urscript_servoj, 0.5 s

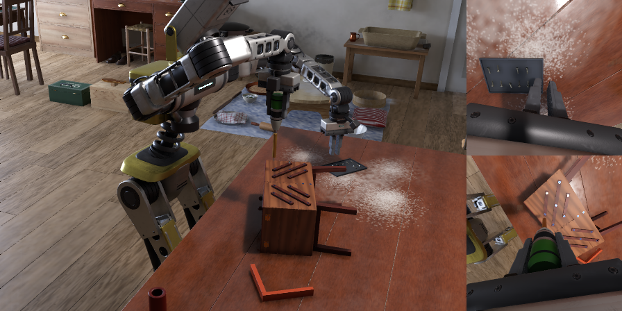R joints 124 11 -96 97 -56 87 -6, 345 27 340, 0 0 -100, 100 0 0, 37. L joints 92 72 -108 99 -92 74 -15, 412 392 95, -1 0 -100, -67 -75 0, 12. Torso joints 394. Base. Camera 987 -1352 885, -45 79 -41, 86 50 2
servoj([2.1719, 0.1863, -1.6803, 1.6920, -0.9809, 1.5176, -0.1109]) # right
rq_move(170) # right
servoj([1.6015, 1.2625, -1.8826, 1.7331, -1.6114, 1.2954, -0.2549]) # left
rq_move(228) # left
set_torso([0.394])
set_base([0.000, 0.000, 0.0000])

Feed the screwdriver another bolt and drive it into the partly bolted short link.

servoj([2.1642, 0.1829, -1.6870, 1.6869, -0.9896, 1.5155, -0.1162]) # right
rq_move(255) # right
servoj([1.4950, 1.2402, -1.8978, 1.5503, -1.5951, 1.1719, -0.1935]) # left
